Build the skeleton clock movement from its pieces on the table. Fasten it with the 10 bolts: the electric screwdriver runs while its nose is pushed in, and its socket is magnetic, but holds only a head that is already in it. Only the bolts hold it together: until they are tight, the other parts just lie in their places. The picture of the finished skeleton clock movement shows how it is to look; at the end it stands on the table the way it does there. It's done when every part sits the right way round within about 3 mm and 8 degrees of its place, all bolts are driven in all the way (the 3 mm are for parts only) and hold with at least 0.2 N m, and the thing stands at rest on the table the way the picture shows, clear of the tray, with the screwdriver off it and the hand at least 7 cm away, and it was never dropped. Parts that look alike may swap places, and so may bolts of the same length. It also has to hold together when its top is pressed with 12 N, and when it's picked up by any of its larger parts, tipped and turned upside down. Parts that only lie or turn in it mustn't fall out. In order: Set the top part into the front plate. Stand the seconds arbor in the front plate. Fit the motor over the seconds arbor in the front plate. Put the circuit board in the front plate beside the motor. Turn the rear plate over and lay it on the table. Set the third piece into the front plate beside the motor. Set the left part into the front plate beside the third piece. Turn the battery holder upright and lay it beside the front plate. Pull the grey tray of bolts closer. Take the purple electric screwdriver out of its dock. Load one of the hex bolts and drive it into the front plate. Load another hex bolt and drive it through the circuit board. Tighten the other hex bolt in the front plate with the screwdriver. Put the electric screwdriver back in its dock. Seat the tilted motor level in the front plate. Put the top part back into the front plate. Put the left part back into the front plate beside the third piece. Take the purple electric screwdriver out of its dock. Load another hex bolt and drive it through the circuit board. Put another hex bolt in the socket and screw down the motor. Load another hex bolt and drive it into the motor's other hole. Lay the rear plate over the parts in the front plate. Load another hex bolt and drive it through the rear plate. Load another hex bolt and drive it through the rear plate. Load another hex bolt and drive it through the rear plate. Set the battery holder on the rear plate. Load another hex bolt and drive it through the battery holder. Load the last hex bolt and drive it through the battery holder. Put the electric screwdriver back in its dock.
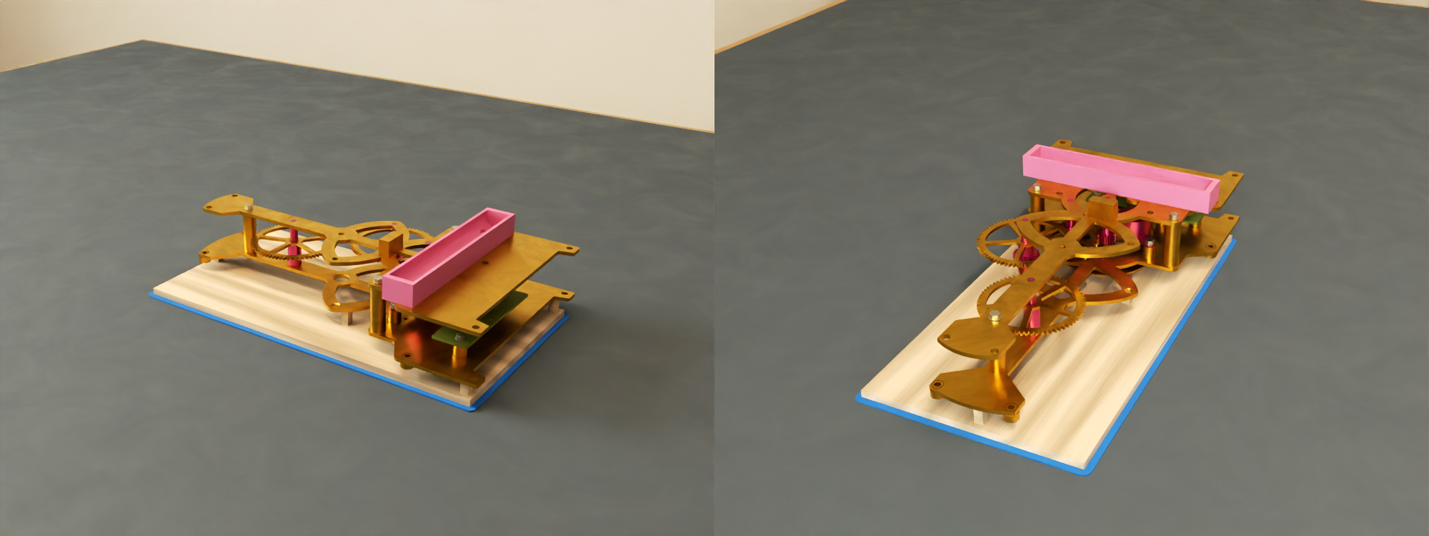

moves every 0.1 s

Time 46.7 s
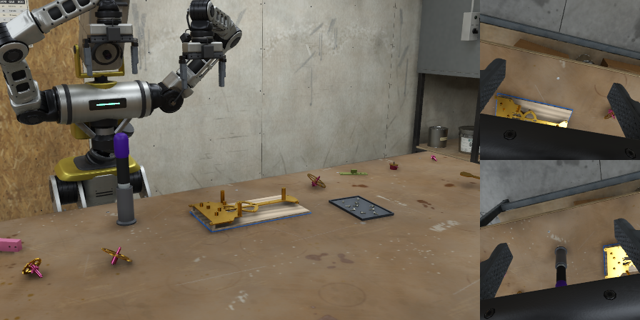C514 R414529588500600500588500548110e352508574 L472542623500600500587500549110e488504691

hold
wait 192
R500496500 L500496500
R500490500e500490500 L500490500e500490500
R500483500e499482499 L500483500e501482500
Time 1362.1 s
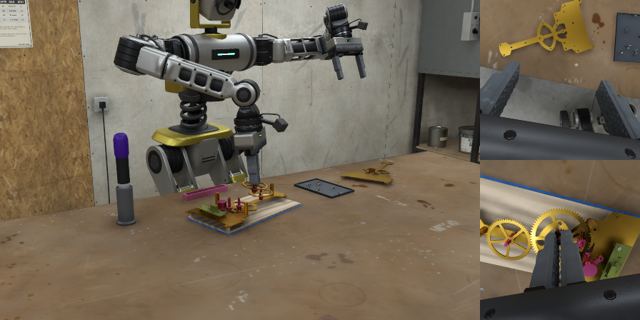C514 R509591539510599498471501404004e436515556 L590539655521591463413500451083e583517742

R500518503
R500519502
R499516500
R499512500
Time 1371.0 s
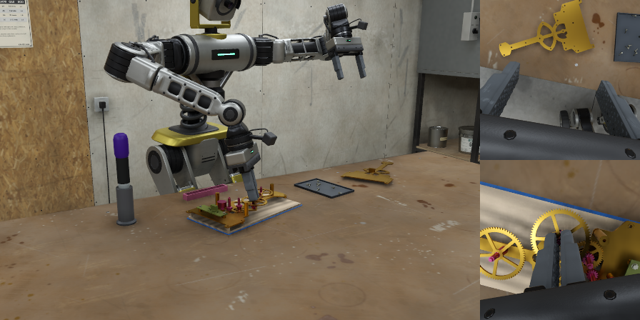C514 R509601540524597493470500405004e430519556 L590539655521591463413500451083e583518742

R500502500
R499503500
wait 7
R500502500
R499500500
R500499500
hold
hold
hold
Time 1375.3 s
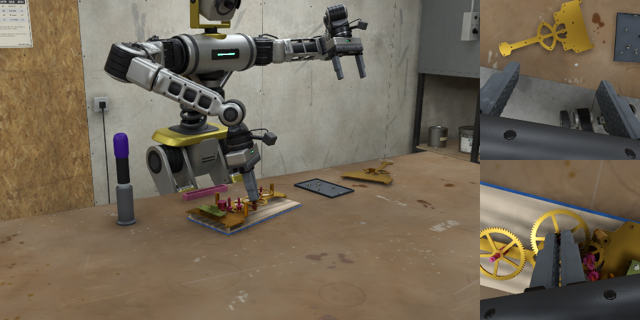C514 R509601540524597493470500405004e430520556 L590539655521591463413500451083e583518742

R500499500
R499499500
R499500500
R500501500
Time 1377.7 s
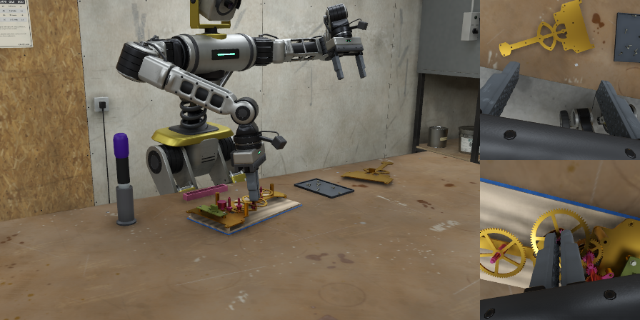C514 R509601540511599497470500405004e438519556 L590539655521591463413500451083e583518742

hold
R501501499
R501501499500500498500
R502501500499500496500
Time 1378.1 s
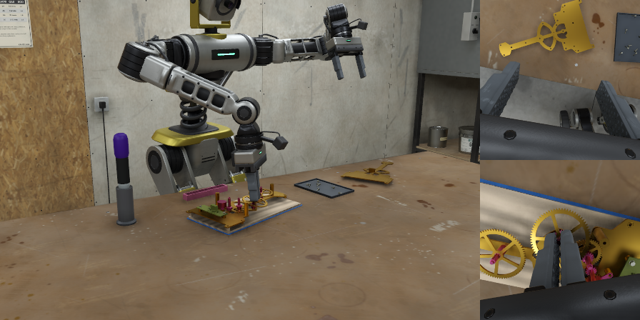C514 R509601539510599497470500405004e438519556 L590539655521591463413500451083e583518742

R502501500498500495500
R501501500499500495500
R499501500499500496500
R499501500499500496500e494497500
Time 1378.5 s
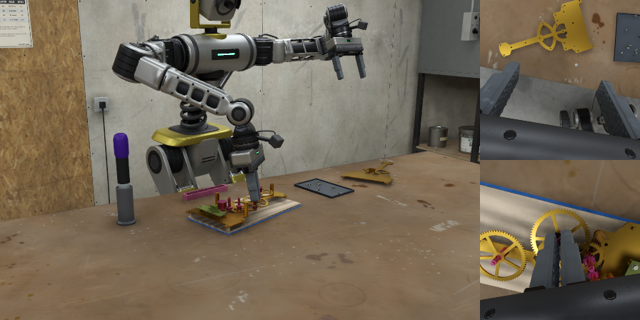C514 R510602540518598495470501405004e435520556 L590539655521591463413500451083e583518742

R499501500499500497500
R498500500499500498500
R498501500499500499500
R498501500499500499500
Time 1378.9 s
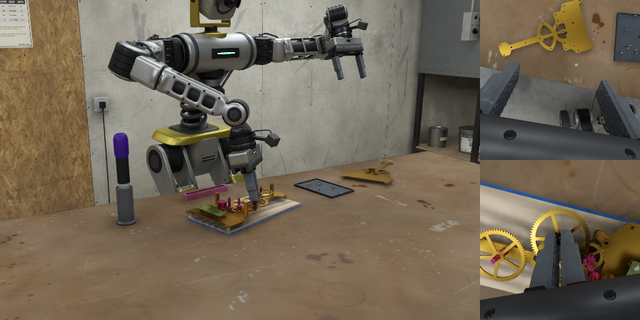C514 R509602540521597494470500404004e433519556 L590539655521591463413500451083e583517742

R498502500499500498500
hold
R498502500500500499500
hold
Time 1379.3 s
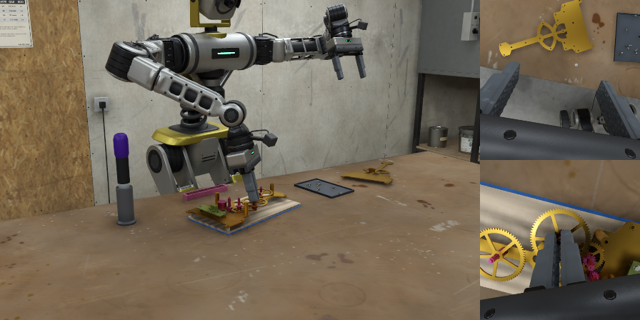C514 R509602540524597493470500405004e431519556 L590539655521591463413500451083e583517742

hold
hold
hold
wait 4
R499500500
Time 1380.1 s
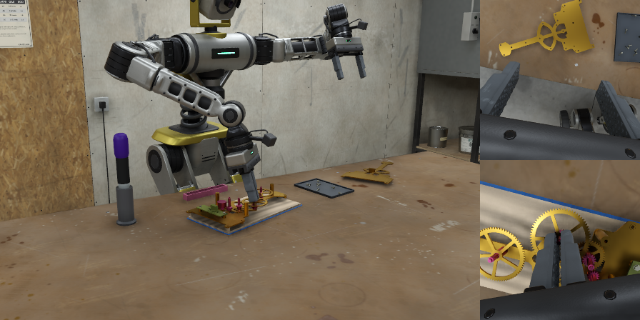C514 R509602540525597493470501404004e431519556 L590539655521591463413500451083e583517742

R499500500500500501515
R499500500500500501506
hold
hold
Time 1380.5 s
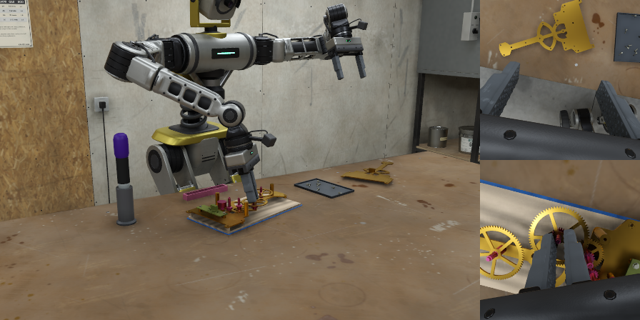C514 R508602540524597493470500404010e431519556 L590539655521591463413500451083e583517742

R501499500
R500497500
R500495500
R500493500
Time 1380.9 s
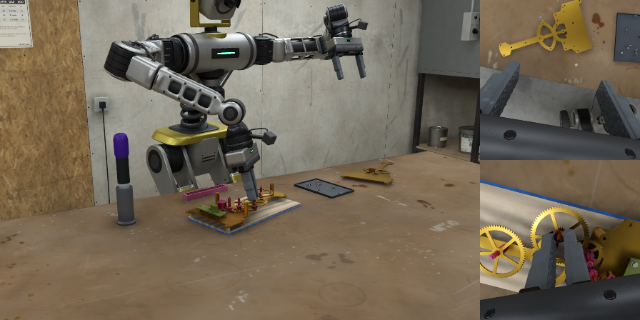C514 R509601540524597493470500404010e430519556 L590539655521591463413500451083e583517742

R500489500
R499483500
R499480500
R500480500
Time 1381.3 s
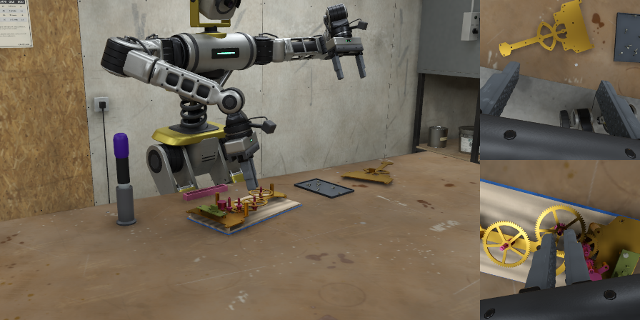C514 R508593540524597493470500404010e428516556 L590539655521591463413500451083e583517742

R501482500
R501485500
R501489500500500500540
R501495500500500500540
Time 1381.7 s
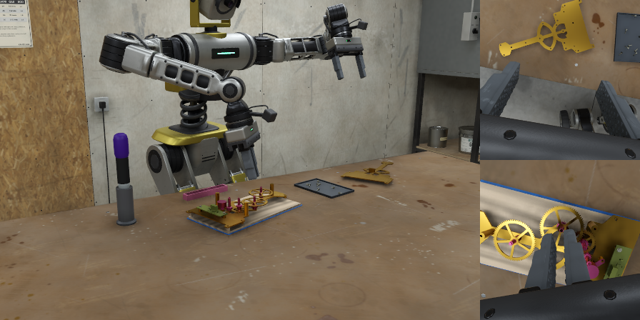C514 R509587540524597493470500404025e427514556 L590539655521591463413500451083e583517742

R500499500500500500540
R500500500500500500519
hold
hold
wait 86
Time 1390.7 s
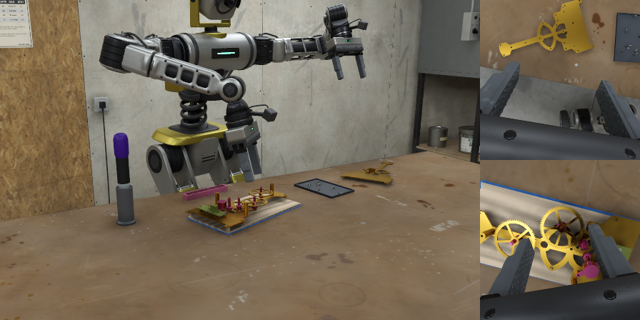C514 R509587540524597493470500404059e427514556 L590539655521591463413500451083e583517742

R497500499500501500500 L499500497500501500500 B500500491
R489500497500503500500 L498500490500502500500 B500500475
R476500494500505500500 L495500479500505500500 B500500457
R468501493500506500500 L492500473500506500500 B500500445
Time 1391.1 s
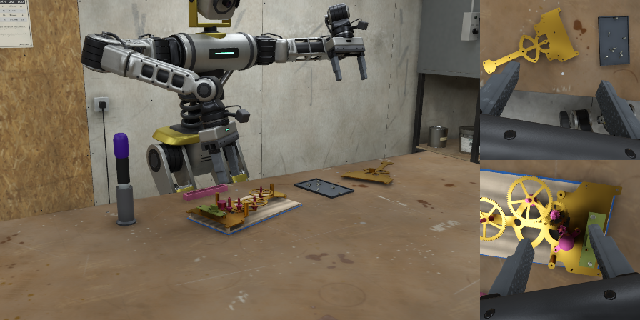C514 R489587536522597489457500410059e414514561 L585539638515591460407500464083e589517729

R470501495500506500500 L491500475500506500500 B500500439
R480500499500504500500 L494500484500504500500 B500500442
R494500500500501500500 L498500496 B500500451
R509500500500498500500 L504500508500498500500 B500500466
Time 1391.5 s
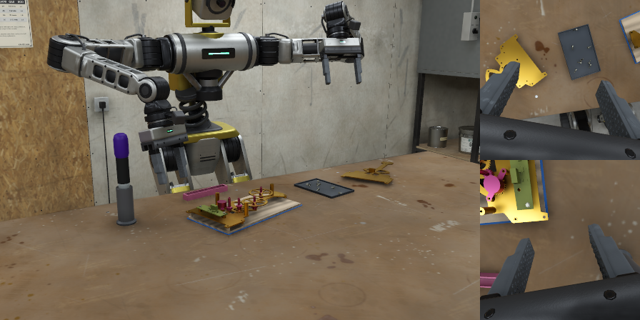C514 R461587534520597485440500420059e388515575 L575539616507591459401500483083e597518700

R523500499500496500500 L510500518500495500500 B500500484
R532500499500494500500e526495486 L514500524499494500500
R531499500500494500500 L513500523499494500500
R521499500500496500500 L508500516500496500500
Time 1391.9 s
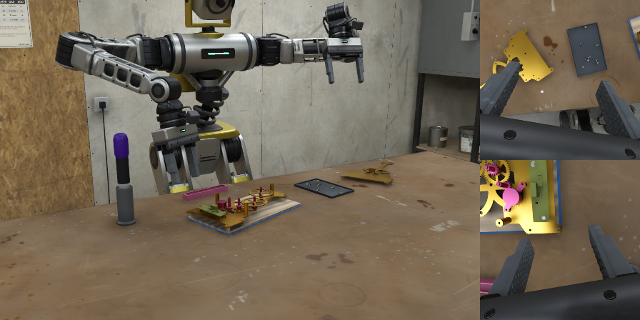C514 R469587534521597486445500417059e394513573 L579539623510590458403500477083e596517707

R510500500500498500500 L503500507
R503500499500499500500
hold
hold
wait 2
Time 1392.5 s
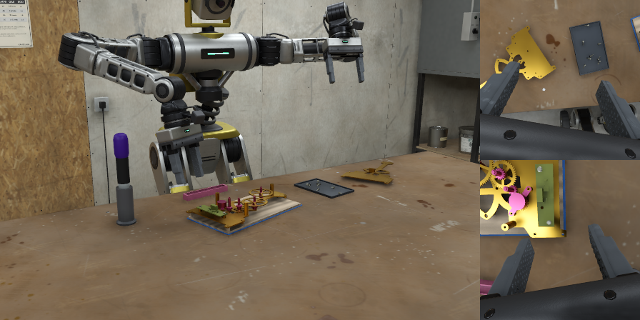C514 R471587534521597487446500416059e397513572 L579539624510591459403500477083e596517709

R500500500
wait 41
R498496500500501500513
R493483499501503501500
R488469498503506502500
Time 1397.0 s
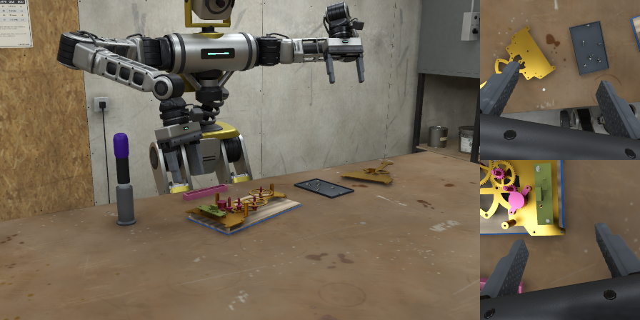C514 R469584534521597487444501417072e395512572 L579539624510591459403500477083e596517709

R485459498504508503500
R482455498504509504500
R481453499504510504500
R481452499504510503500
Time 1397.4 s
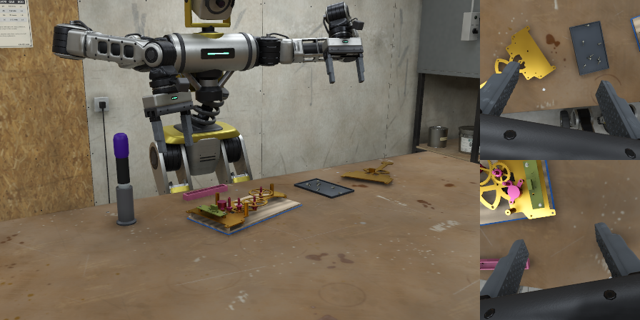C514 R463568533515598490435502424072e392507575 L579539624510591459403500477083e596517709

R481453499505509504500e497482506
R480454498505509504500
R478455498504510504500
R473461498504511504500
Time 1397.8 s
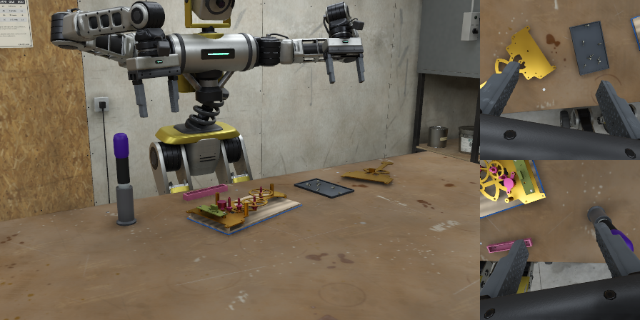C514 R453545533508599495423503436072e390500577 L579539624510591459403500477083e596518709

R464479497504511505500
R459496495504511505500
R461506495504509504500
R469509497502506503500
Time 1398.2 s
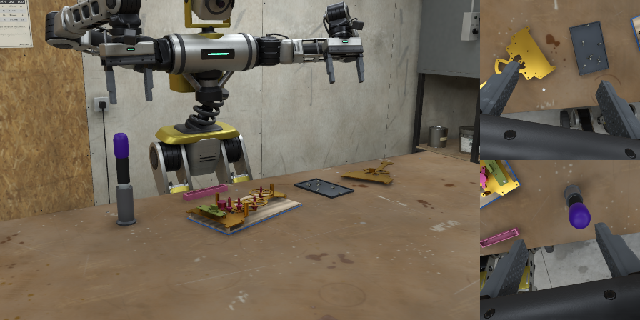C514 R437540531502600500414502449072e385500580 L579539624510591459403500477083e596518709

R480512499501504502500
R489511500
R496506500
R499502500500500501500
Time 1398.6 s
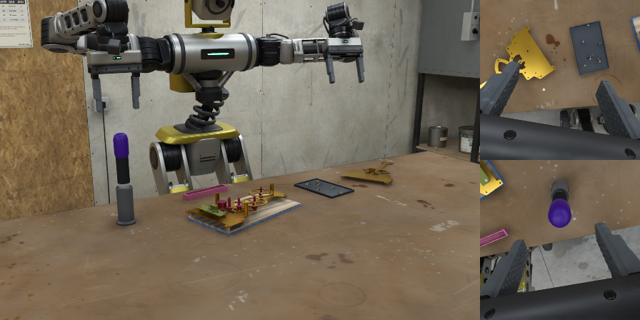C514 R431544531500600501412501452072e382503582 L579539624510591459403500477083e596518709

hold
hold
hold
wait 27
R501508499
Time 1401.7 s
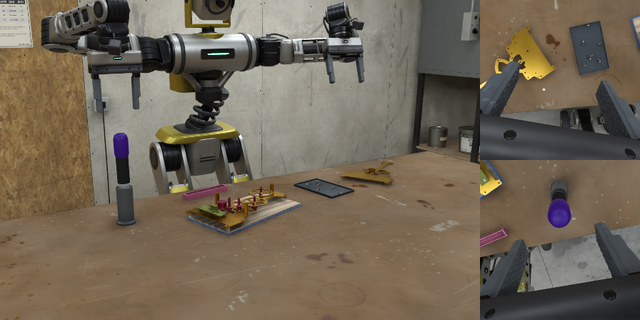C514 R431544531500600501412500452072e382503582 L579539624510591459403500477083e596518709

R501520498501500499500
R500530498e499505499
R500534498501500500480
R500535499
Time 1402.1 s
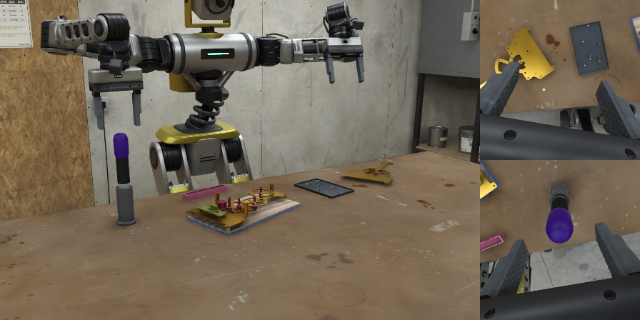C514 R431556530500600502412501452070e382505581 L579539624510591459403500477083e596517709

R500536500
R500532501
R499527501
R499521501
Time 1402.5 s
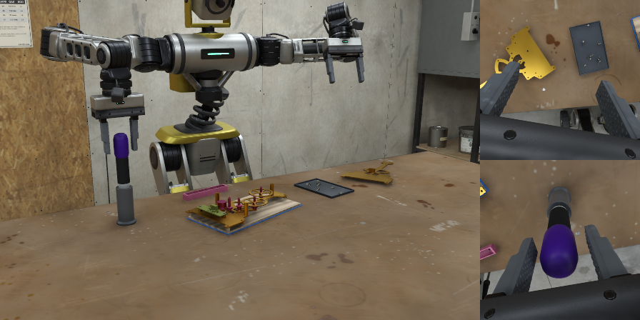C514 R431570530500600502412501452052e381509581 L579539624510591459403500477083e596517709

R500516501
R500509500
R500504500
hold
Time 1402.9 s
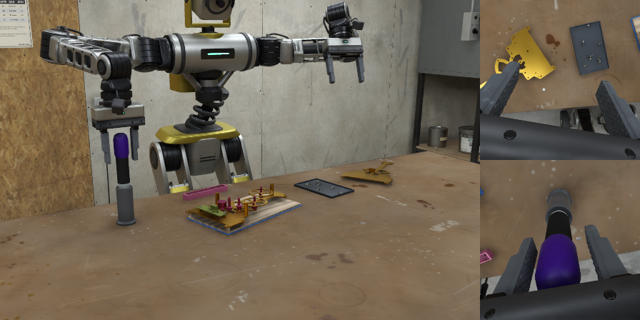C514 R431574530500600502412501452052e381511581 L579539624510591459403500477083e596517709

hold
R500499500500500500460
R500499500500500500460
R500500500500500500462
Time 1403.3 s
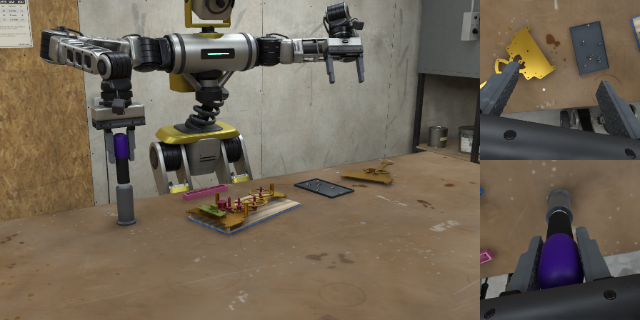C514 R431574530500600502412501452034e381511581 L579539624510591459403500477083e596517709

hold
hold
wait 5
R499498500
R500488499
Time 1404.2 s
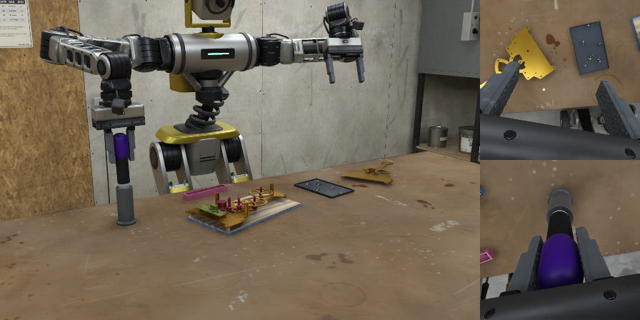C514 R431574530501600503412502452034e381511581 L579539624510591459403500477083e596517709

R500475499
R501465499
R502460500e501487501
R501459500
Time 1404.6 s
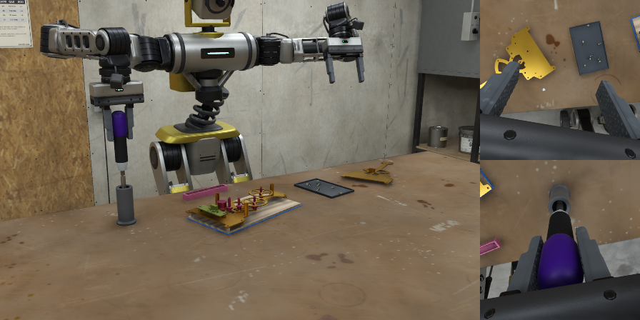C514 R431559530500600502412501452034e381507581 L579539624510591459403500477083e596517709

R501461499
R500466499
R500471500
R500478501
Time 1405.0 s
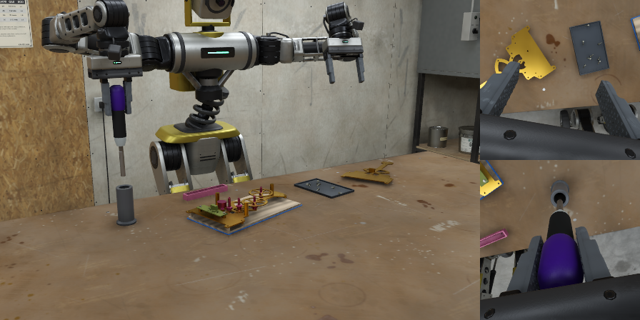C514 R431545530500600502412501452034e383503581 L579539624510591459403500477083e596517709

R501484501
R501491500
hold
R500499500
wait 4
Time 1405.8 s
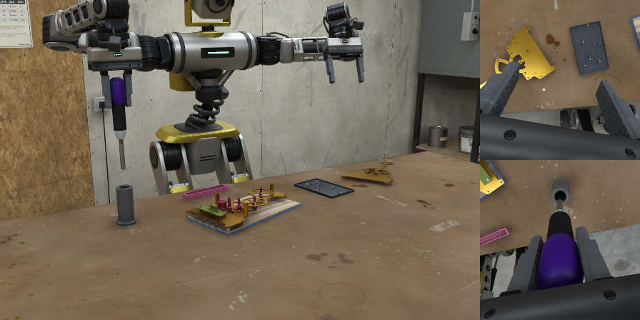C514 R431542530500600502412501452034e383502581 L579539624510591459403500477083e596517709

hold
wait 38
L497506497501503499521
L493518491504509498500
L489529484507514497500
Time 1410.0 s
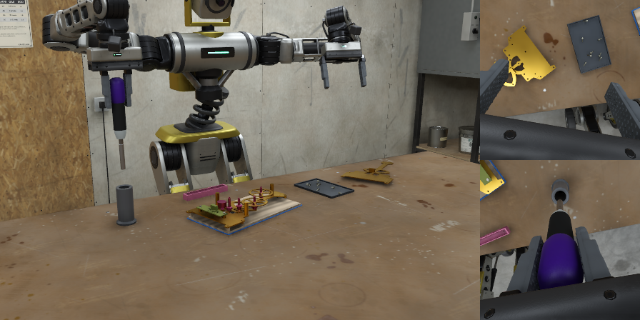C514 R431542530500600502412501452034e383502581 L577544621508592462401503485104e596518707

R500499500 L487535479509517496500
L485537478510519496500
L484538478510520496500
L483539478509520496500
